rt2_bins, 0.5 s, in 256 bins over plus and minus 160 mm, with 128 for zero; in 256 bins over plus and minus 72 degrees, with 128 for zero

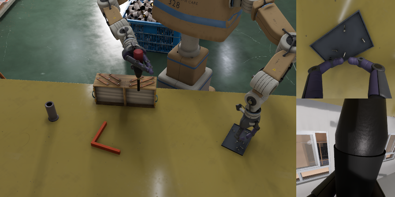R 614 104 1117, 64 77 1, -77 64 0, 0, tips 0 24 143, 0 31 158. L 405 495 787, 4 8 -100, -87 48 0, 9, tips 0 13 130, 0 -13 130. Base. Camera 1282 576 1781, -60 -39 -70, -56 83 1

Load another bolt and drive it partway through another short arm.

0 128 128 128 128 128 128 255 128 128 128 128 128 128 130 127 114 128 128 128 236 128 128 128 128 128 128 128 128 128
